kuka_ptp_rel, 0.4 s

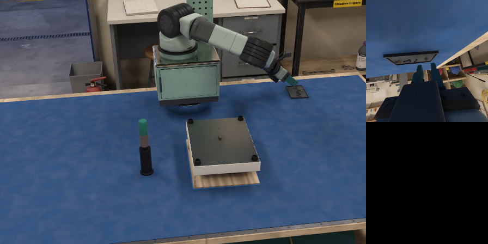R joints -40 94 57 122 10 -57 96, -53 486 42, -16 75 -64, -98 -20 0, 22. Camera 1823 -196 1024, -85 8 -52, 11 99 -3

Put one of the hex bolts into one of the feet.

PTP_REL {A1 -1.25, A2 2.21, A3 -0.69, A4 -3.55, A5 -1.26, A6 1.12, A7 0.00}
GRIP(15.5)
